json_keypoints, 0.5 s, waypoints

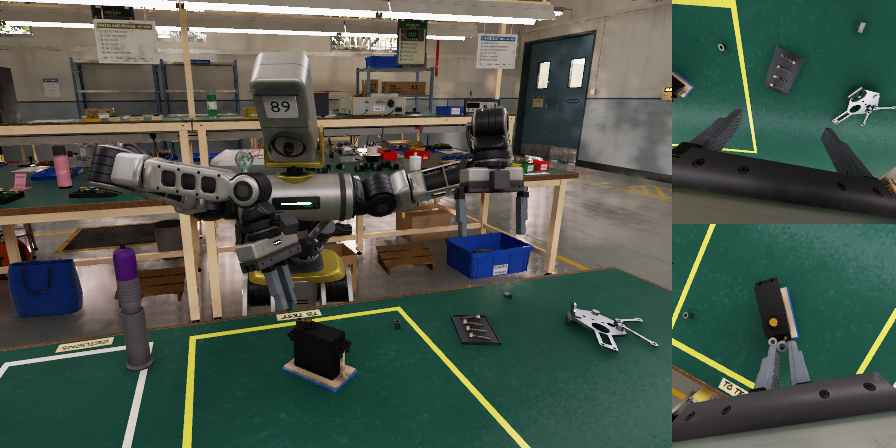R 452 -29 883, 22 26 -94, 76 -65 -1, 14. L 385 379 981, 25 0 -97, -1 100 -1, 110. Base. Camera 1174 -16 1234, -95 10 -28, 11 99 -1
{"right": {"points": [425.9, -60.4, 996.1, 439.1, -18.2, 883.3, 464.6, -40.1, 883.1]}, "left": {"points": [355.2, 379.8, 1097.3, 384.3, 444.3, 980.6, 385.2, 314.3, 981.4]}, "base": [0.0, 0.0, 0.000]}

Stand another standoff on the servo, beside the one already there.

{"right": {"points": [439.5, -57.0, 969.4, 454.0, -15.6, 856.7, 476.9, -34.4, 856.6]}, "left": {"points": [355.0, 379.6, 1097.6, 384.2, 444.0, 980.9, 385.0, 314.0, 981.7]}}
